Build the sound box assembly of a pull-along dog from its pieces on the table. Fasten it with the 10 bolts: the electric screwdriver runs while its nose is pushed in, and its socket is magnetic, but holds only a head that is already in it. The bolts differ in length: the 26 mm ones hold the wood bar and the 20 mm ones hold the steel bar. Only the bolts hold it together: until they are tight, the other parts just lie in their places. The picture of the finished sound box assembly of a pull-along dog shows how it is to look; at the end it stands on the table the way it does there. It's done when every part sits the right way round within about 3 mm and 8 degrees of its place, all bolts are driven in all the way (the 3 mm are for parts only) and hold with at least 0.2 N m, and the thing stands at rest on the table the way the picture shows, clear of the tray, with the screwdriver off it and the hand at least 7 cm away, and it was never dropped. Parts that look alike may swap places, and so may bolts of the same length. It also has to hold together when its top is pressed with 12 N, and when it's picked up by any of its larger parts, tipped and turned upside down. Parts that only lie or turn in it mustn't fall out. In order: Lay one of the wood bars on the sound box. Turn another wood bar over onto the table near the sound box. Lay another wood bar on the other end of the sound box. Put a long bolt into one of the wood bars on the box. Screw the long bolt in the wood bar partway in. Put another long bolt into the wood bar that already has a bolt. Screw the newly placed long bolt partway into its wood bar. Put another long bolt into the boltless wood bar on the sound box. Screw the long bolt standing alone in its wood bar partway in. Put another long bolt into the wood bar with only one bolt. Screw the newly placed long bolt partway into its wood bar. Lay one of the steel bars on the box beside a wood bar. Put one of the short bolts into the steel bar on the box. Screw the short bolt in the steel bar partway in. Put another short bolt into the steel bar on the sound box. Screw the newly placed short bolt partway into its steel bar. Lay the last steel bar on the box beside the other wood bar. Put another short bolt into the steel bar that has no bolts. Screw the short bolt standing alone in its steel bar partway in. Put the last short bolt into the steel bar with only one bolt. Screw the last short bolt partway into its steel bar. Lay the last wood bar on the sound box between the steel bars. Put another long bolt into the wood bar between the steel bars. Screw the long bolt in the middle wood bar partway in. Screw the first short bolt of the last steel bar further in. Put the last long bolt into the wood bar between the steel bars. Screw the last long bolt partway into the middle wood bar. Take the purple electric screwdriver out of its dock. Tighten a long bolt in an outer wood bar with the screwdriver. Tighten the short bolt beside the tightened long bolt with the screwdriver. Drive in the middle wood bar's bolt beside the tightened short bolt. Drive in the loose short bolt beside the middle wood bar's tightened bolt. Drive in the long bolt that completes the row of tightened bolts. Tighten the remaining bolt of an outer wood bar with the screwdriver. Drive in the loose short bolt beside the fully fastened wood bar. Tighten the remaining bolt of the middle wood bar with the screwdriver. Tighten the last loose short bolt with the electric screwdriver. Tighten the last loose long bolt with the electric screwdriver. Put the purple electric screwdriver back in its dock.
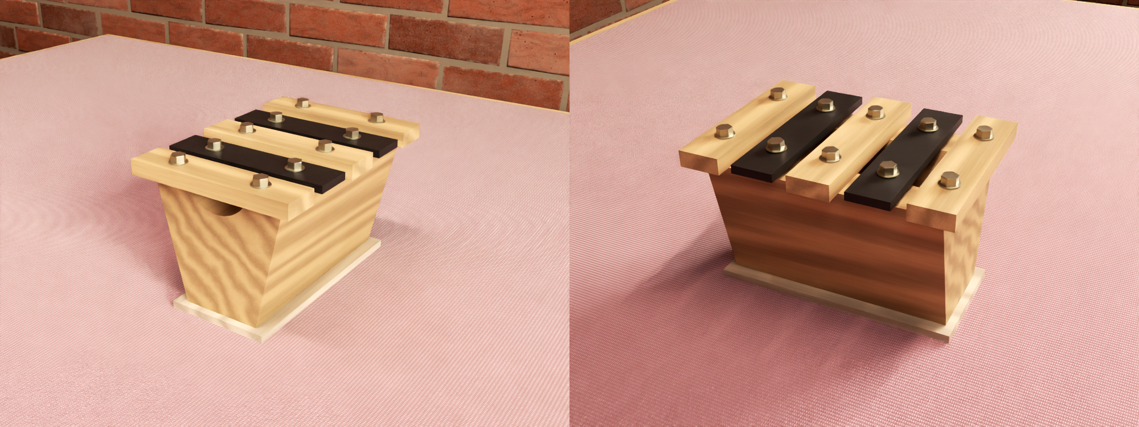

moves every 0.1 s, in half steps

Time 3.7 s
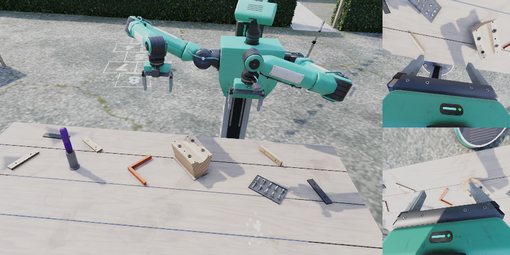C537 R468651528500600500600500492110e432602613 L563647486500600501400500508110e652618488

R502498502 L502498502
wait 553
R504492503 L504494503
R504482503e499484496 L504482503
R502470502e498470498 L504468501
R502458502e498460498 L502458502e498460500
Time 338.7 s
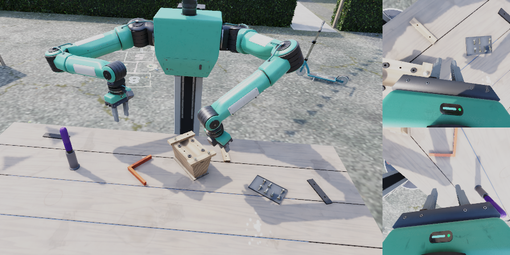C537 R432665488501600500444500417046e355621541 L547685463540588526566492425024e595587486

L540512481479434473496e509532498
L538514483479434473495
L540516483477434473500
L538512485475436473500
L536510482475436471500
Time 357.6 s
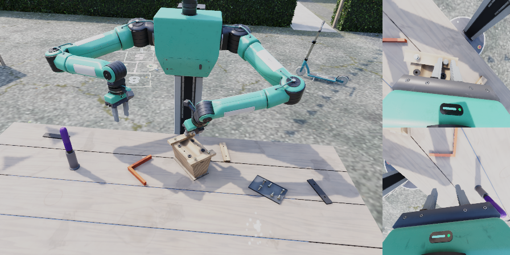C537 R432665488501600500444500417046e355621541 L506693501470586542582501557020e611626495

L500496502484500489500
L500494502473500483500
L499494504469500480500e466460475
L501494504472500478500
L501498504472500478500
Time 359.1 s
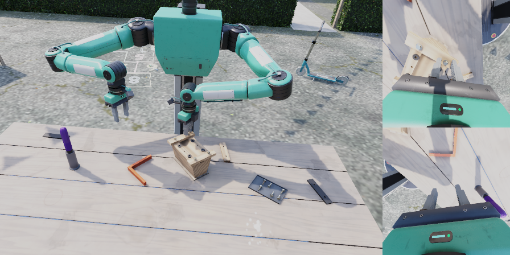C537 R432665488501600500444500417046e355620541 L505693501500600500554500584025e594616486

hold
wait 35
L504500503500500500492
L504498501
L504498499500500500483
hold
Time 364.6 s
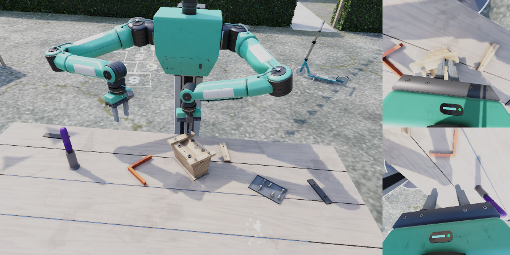C537 R432665488501600500444500417046e355620541 L505693501500600500600500505009e592612485

L502502502500596500500
L502502502500596500500
L502502502500596500500
L502502502500596500500
L502502502500596500500
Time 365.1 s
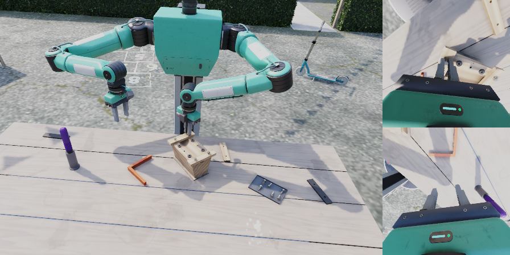C537 R432665488501600500444500417046e355620541 L505693501500600500566500425009e591607484

L502502502500596500500
L502502502500596500500
L502500502500594500500
L502500502500594500500
L502502502500594500500
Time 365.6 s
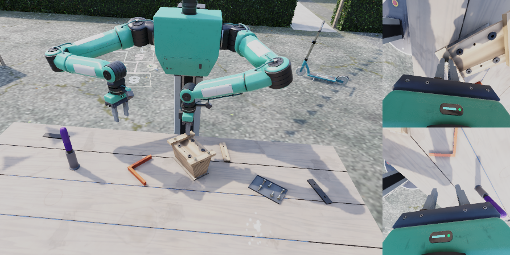C537 R432665488501600500444500417046e355620541 L505693501500600500483500401009e589603484

L502502502498596500500
L502500502498596500500
L502502502500596498500
L502502502500594498500
L502500500500594500500
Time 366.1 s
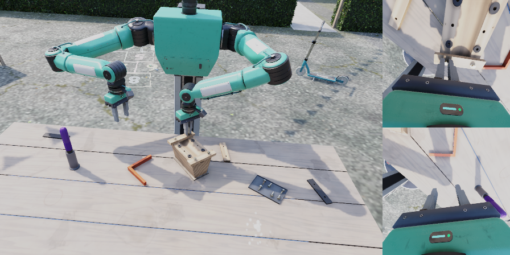C537 R432665488501600500444500417046e355620541 L505693501501600499413500451009e586598483

L502502500500594500500
L502502500500596500500
L502500500500596500500
L502502500500594500500
L502502500498594500500
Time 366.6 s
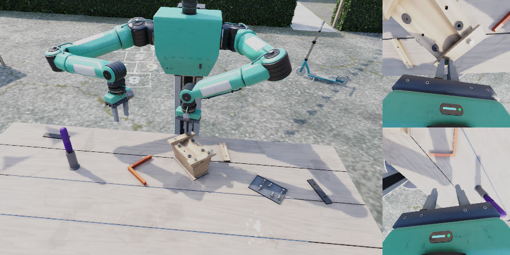C537 R432665488501600500444500417046e355620541 L505693501500600500407500538009e585594483

L502502500498594500500
L502502500500594500500
L502500500500594500500
L502502500498594500500
L502500502498594502500
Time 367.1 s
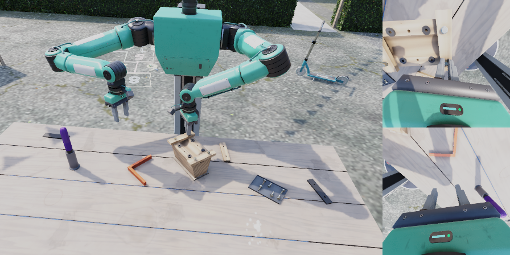C537 R432665488501600500444500417046e355620541 L505693501500600500471500596009e582590483

L502500502500584500500
L502500502500552500500
hold
hold
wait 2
L502498502
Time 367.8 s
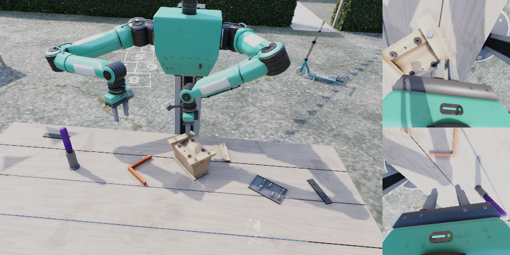C537 R432665488501600500444500417046e355620541 L505693501500600500502500600009e581589483

L502496502
hold
L502496500
hold
hold
hold
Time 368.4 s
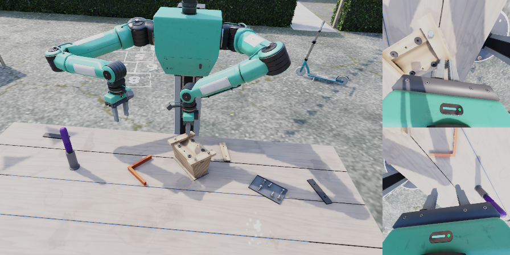C537 R432665488501600500444500417046e355620541 L505693501500600500502500600009e582589483

hold
hold
hold
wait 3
L502498502500502500513
hold
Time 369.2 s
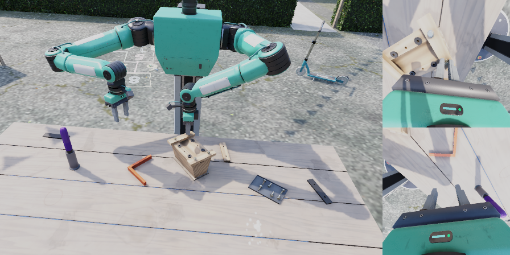C537 R432665488501600500444500417046e355620541 L505693501500600500503500600021e582589483

hold
hold
hold
hold
hold
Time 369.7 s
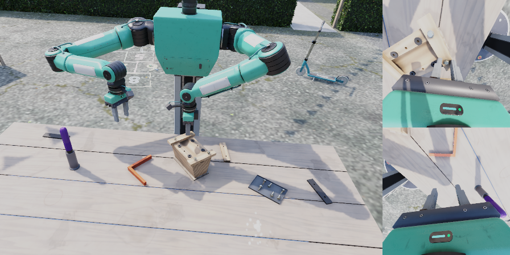C537 R432665488501600500444500417046e355620541 L505693501500600500503500600022e582589483

hold
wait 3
L502500502500500500504
L502498502
L502498502500474500500
L502498502500430500500
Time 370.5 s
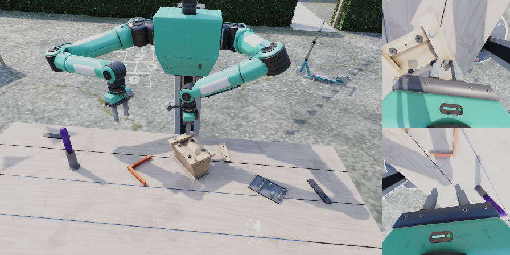C537 R432665488501600500444500417046e355620541 L505693501500600500488500599026e582589483

L502498500500402502500
L502498500500392502500e512518500
L504498503500390500500
L502498502500390500500
L502500502500390500500
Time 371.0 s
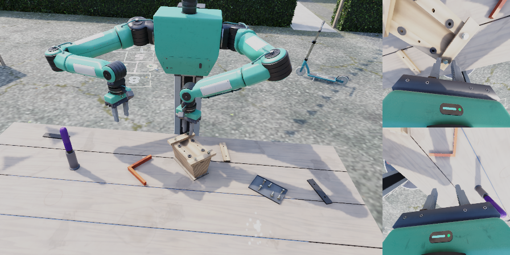C537 R432665488501600500444500417046e355620541 L505693501500600500409500542026e585594483

L504500501500390500500e510520502
L502498500500390500500
L502498502500392500500
L502498502500390502500
L504502503500390502500
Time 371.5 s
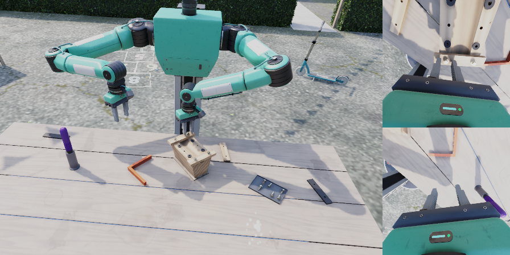C537 R432665488501600500444500417046e355621541 L505693501500600500418500443026e588600483

L502500502500392502500e510522502
Re502498498 L502498500500392500500
L502498500500390500500
L502498502500390500500
L503500505500390500500
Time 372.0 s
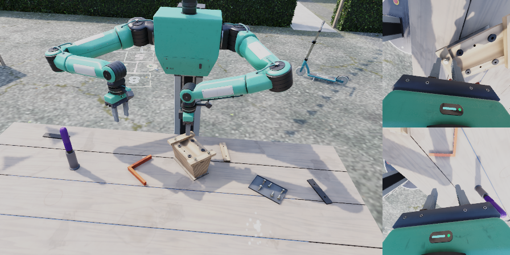C537 R432665488501600500444500417046e355620541 L505693501501600501505501400026e591606484

L502498502500390502500
L502500502500390500500
L502500502500392500500e507524505
L502498502500392500500
L502498502500390500500
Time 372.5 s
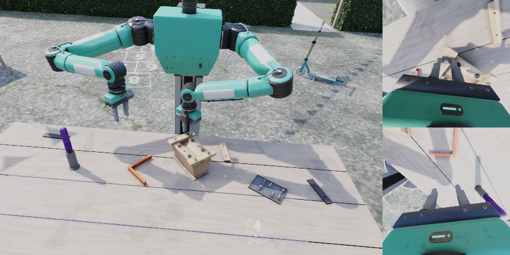C537 R432665488501600500444500417046e355620541 L505692501500600501589500454026e594614486

L502500502500390500500
L502500500498392500500e505526505
L502500500498392500500
L500498502500390500500
L502498502500390502500e506528509
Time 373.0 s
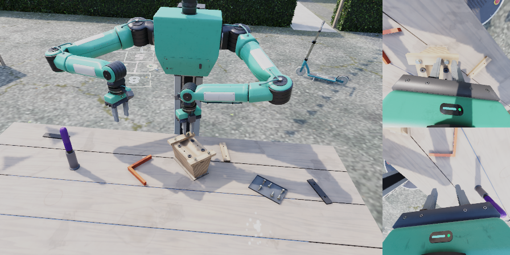C537 R432665488501600500444500417046e355621541 L505693501500600500585500552026e596623488

L502498502500390502500
L502498502500416500500
L502500502500458500500
L500500500500490500500
hold
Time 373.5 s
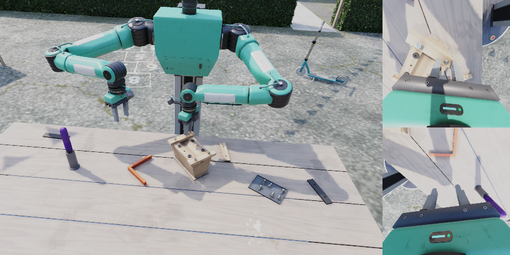C537 R432665488501600500444500417046e355620541 L505693501500600500550500586026e597627490

L502498502
hold
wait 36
L502498502500500500481
hold
L502500500
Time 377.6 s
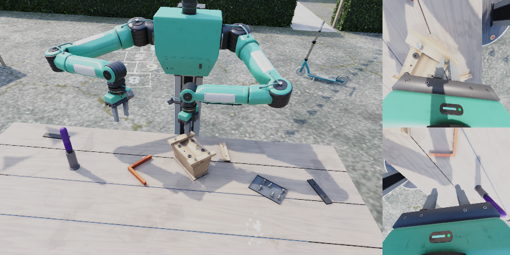C537 R432665488501600500444500417046e355620541 L505693501500600500551500586010e597627489

hold
L504502503
hold
hold
hold
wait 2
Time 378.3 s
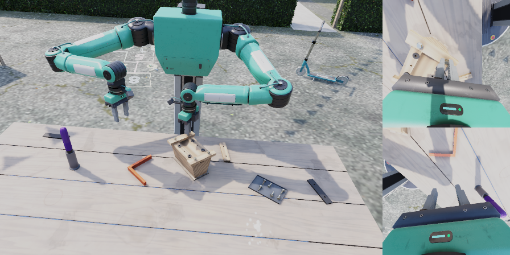C537 R432665488501600500444500417046e355620541 L505693501500600500551500586009e597627490

L502502502500512500500
L502502502500548500500
L502502502500580500500
L502502502500592500500
L502502502500596500500
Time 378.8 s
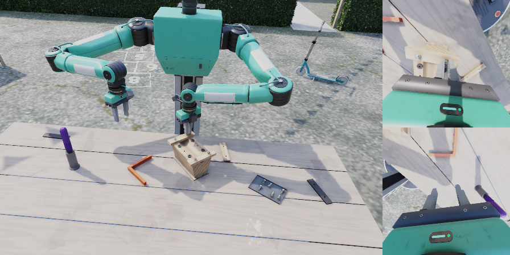C537 R432665488501600500444500417046e355620541 L505693501500600500586500551009e596624488

L502502502500596500500
L502502502498596500500
L502502502498596500500
L502502502500596500500
L502502500500596500500
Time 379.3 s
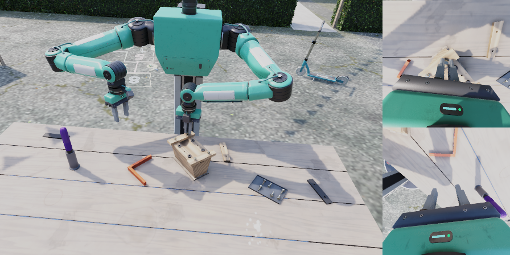C537 R432665488501600500444500417046e355620541 L505693501500600500594500466009e595618487

L502502500500596500500
L502500500500596500500
L502500500500596500500
L502502500500596500500
L502502502500596500500
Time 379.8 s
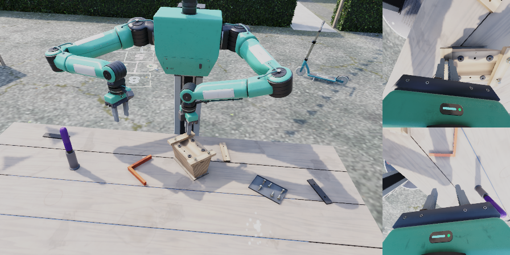C537 R432665488501600500444500417046e355620541 L505693501501600501531500405009e593613485

L502502502498596502500
L502502502500596502500
L502502502500594500500
L502502502500596500500
L500502502500594500500
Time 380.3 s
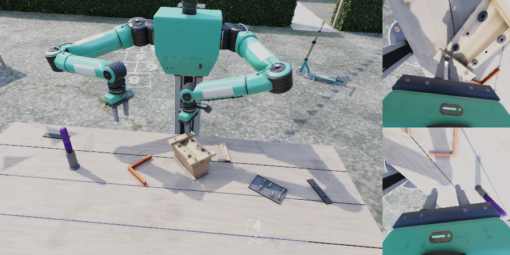C537 R432665488501600500444500417046e355620541 L505693501500600500445500416009e591608484

L502502502500594500500
L502502502500596500500
L502502502500596500500
L502502502500594500500
L502502502500594500500
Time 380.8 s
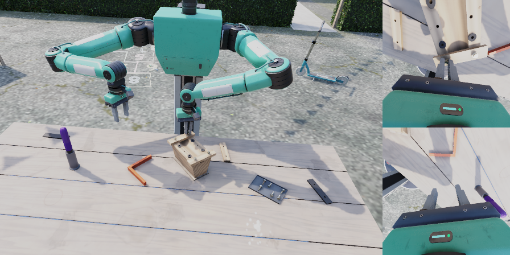C537 R432665488501600500444500417046e355620541 L505693501500600500401500490009e589603484

L502502502500596500500
L502502502500594500500
L502502502500596500500
L502502502500594500500
L502502502498596500500
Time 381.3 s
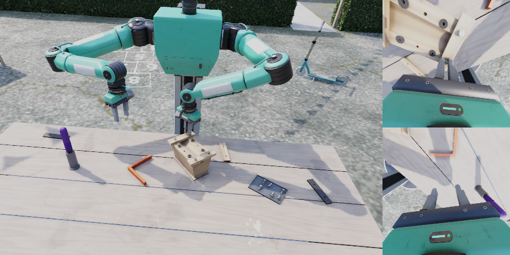C537 R432665488501600500444500417046e355620541 L505693501500600500430500571009e587598483

L502502502498596500500
L502502502500596500500
L502502502500588500500
L502502502500554500500
L502502502500520500500
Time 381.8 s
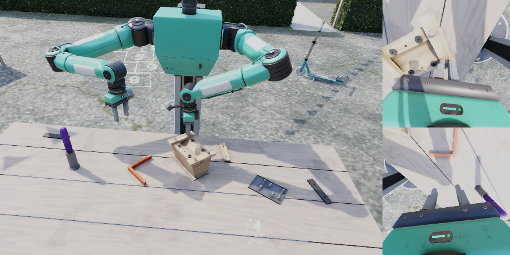C537 R432665488501600500444500417046e355620541 L505693501500600500500500600009e585594483

hold
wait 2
L502498502
L504496503
L504494503
hold
